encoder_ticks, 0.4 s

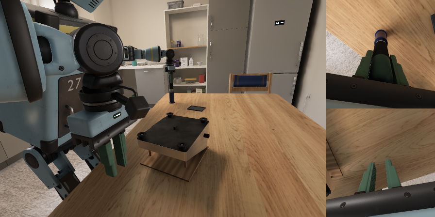R joints 115 67 -97 124 -90 87 -113, 396 -306 217, 0 0 -100, -18 -98 0, 20. L joints 129 105 -110 80 85 -87 6, 262 734 180, 0 0 -100, 50 -87 -1, 32. Torso joints 456. Base. Camera 566 -530 419, -27 90 -34, 96 27 -7
3358,2813,943,3461,1024,3033,763,20,3515,3242,797,2959,3019,1053,2115,32,456,0,0,2048

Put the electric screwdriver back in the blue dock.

3357,2814,942,3461,1024,3032,763,20,3510,3241,786,2959,3023,1067,2117,23,456,0,0,2048
